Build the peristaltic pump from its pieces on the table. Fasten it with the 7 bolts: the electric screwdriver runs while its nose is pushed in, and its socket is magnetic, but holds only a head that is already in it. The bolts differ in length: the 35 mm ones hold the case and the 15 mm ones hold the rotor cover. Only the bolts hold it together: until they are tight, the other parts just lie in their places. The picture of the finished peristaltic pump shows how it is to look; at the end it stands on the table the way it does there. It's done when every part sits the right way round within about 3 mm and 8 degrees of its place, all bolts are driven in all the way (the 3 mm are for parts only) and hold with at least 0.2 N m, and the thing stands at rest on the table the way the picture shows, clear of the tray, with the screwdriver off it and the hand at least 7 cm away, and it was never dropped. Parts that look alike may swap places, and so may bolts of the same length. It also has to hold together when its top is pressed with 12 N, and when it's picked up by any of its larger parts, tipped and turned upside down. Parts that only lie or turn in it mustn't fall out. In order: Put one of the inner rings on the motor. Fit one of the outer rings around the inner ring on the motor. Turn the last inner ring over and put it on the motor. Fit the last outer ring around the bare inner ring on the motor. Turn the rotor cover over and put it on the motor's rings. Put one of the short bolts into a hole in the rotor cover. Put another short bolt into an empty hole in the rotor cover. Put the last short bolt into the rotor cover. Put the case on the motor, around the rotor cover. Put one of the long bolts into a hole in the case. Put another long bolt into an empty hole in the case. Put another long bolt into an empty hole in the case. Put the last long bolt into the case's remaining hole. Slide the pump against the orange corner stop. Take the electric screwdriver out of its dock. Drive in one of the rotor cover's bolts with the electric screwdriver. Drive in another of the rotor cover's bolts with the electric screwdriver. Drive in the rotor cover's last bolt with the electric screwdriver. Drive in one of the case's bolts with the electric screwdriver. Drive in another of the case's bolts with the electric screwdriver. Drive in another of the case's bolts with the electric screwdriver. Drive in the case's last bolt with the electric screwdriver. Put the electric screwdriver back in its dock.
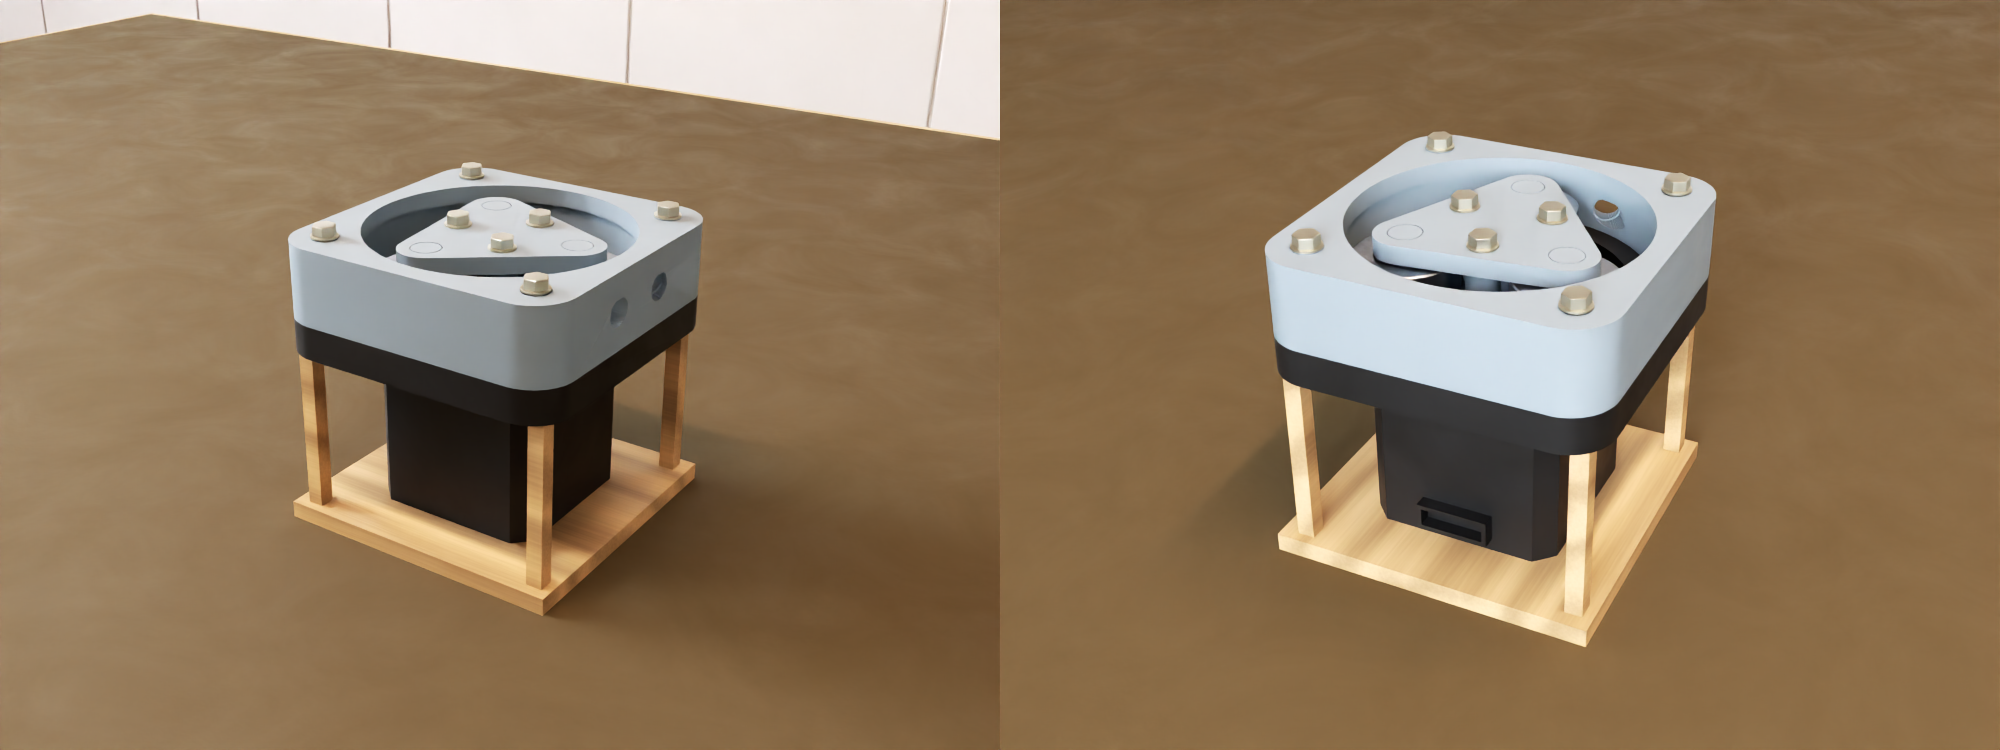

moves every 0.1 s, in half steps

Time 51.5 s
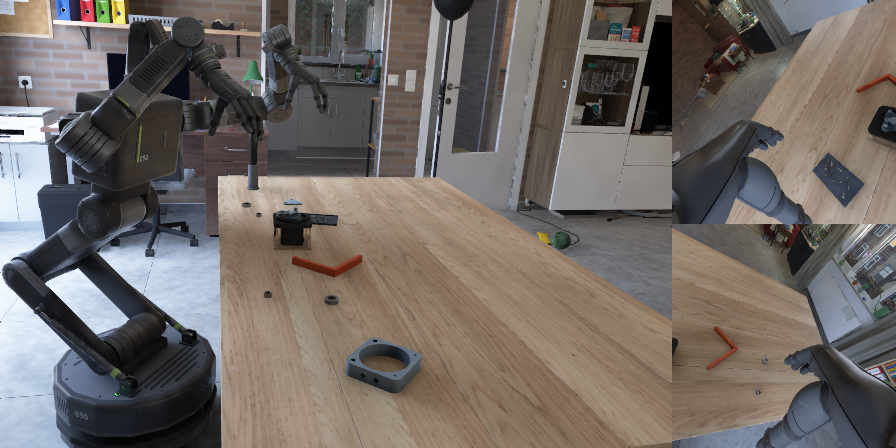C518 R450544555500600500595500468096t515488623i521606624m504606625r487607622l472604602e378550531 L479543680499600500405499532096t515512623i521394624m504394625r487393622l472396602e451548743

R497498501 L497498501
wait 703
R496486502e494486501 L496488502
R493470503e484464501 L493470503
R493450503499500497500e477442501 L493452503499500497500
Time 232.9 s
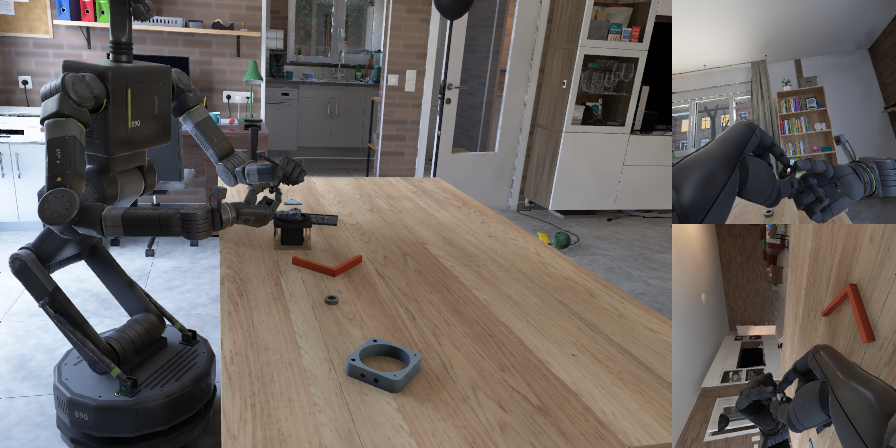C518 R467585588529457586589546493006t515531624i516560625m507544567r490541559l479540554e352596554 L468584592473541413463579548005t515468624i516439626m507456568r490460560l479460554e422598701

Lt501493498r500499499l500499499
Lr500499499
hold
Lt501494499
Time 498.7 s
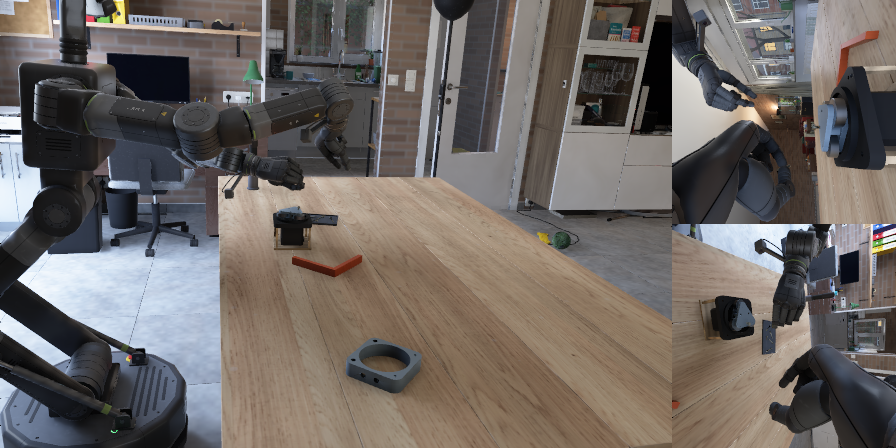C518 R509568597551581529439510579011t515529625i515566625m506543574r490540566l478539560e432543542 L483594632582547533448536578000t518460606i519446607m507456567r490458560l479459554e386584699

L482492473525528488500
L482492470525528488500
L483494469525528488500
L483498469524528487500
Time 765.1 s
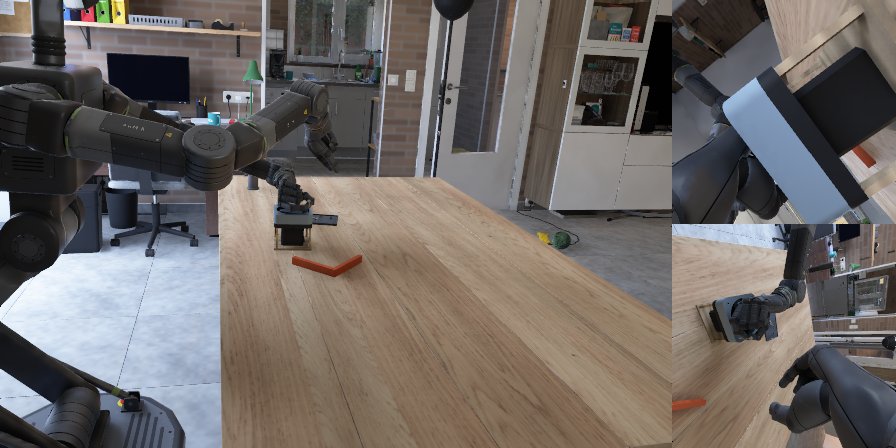C518 R504568589557581515462510592011t515529625i515566625m506543574r490540566l478539560e446548500 L491598606584509447554494584000t519459606i520447607m507455563r490457556l478458551e391569664

L498494496
hold
L498494499
hold
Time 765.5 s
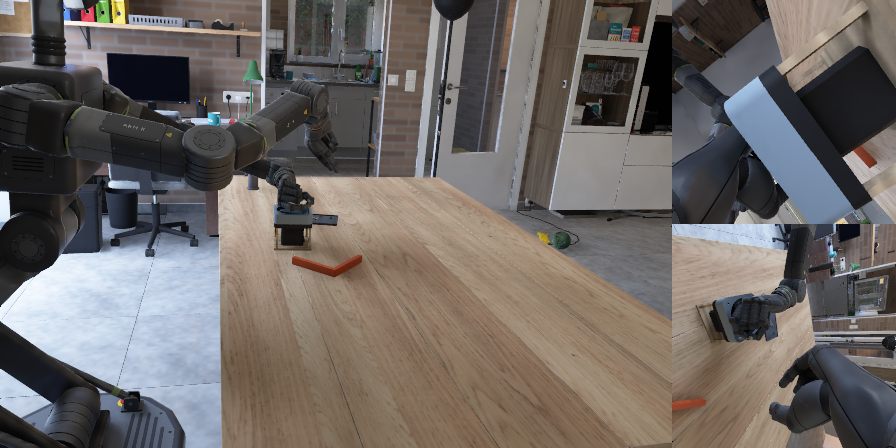C518 R504568589557581515462510592011t515529625i515566625m506543574r490540566l478539560e446548500 L491598606584509447554494584000t519459606i520447608m507455563r490457556l478458551e391569664

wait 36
L498498499
hold
L498500499
hold
L498498499
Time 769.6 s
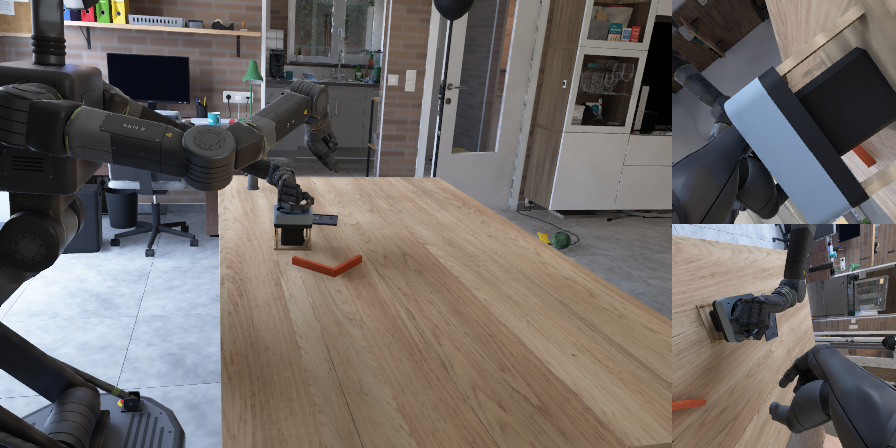C518 R504568589557581515462510592011t515529625i515566625m506543574r490540566l478539560e446548500 L491598606584509447554494584000t519459606i520447608m507455563r490457556l478458551e391569664

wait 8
L497498498
L497502498
L496502499
hold
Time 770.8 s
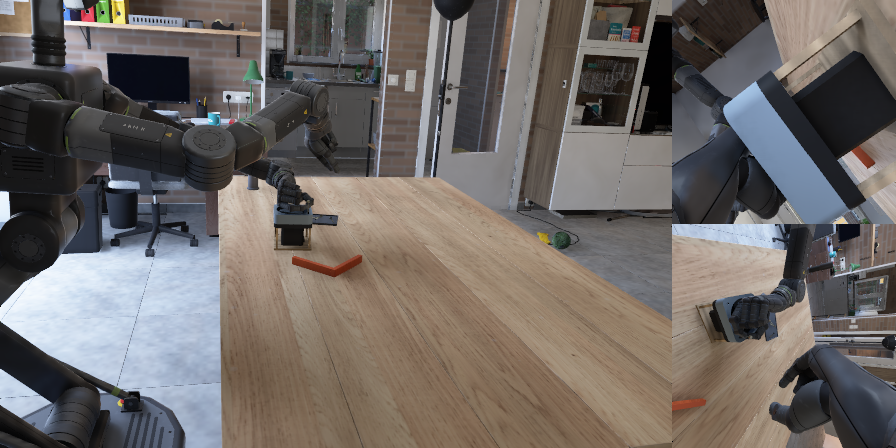C518 R504568589557581515462510592011t515529625i515566625m506543574r490540566l478539560e446548500 L491599606584509447554494584000t519459606i520447608m507455563r490457556l478458551e391570664

L498498499
L499498497
hold
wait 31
Lt501496497
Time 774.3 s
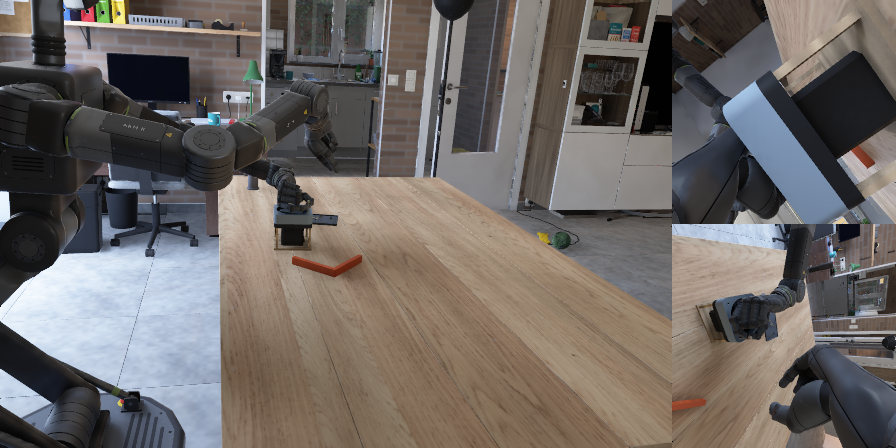C518 R504568589557581515462510592011t515529625i515566625m506543574r490540566l478539560e446548500 L491599606584509447554494584000t519459606i520447608m507455563r490457556l478458551e391570664

hold
hold
hold
hold
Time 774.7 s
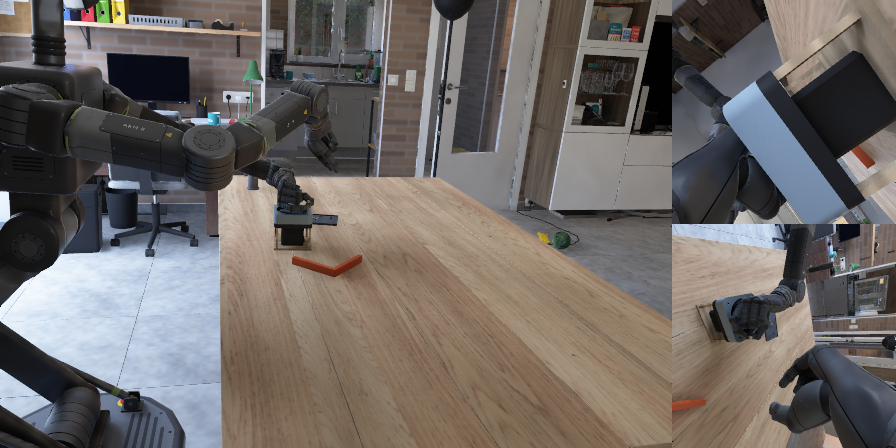C518 R504568589557581515462510592011t515529625i515566625m506543574r490540566l478539560e446548500 L491599606584509447554494584000t519459606i520447607m507455563r490457556l478458551e391570664

L499500497
L499502497
L498504499
L498506499
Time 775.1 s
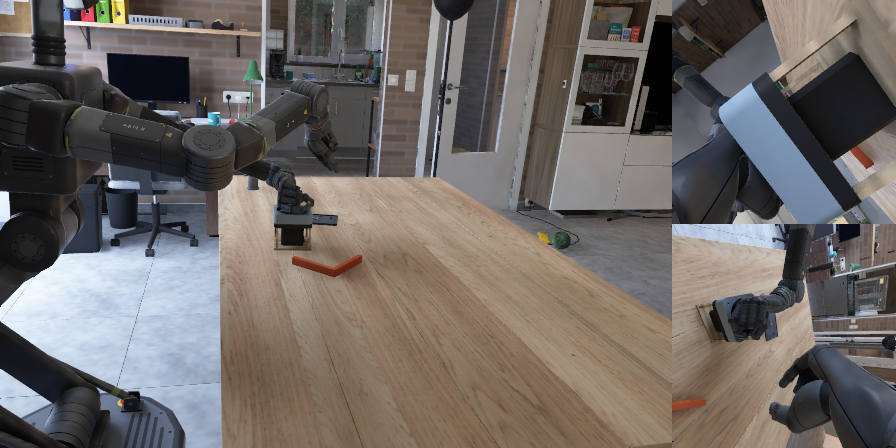C518 R504568589557581515462510592011t515529625i515566625m506543574r490540566l478539560e446548500 L491600606584509447554494584000t519459606i520447607m507455563r490457556l478458551e391570664

L499506497
L499504497
hold
hold
